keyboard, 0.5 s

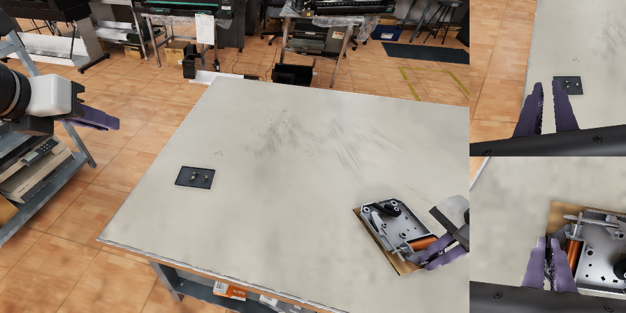R 444 536 203, 0 100 0, -26 0 96, 8. L -257 278 375, 21 74 64, 98 -20 -9, 15. Base. Camera 1326, 0 70 71, 100 0 0

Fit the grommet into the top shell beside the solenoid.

R> r3 z15
